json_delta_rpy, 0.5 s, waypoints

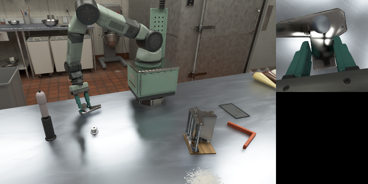R 8 -423 39, 36 13 -93, 33 -94 0, 42. Camera 975 -466 579, -84 32 -44, 35 94 1

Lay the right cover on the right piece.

{"arm": {"position": {"x": 77.8, "y": 54.7, "z": 22.5}, "rotation": {"roll": 0.0, "pitch": -1.5, "yaw": 33.9}, "grip": 0.34}}
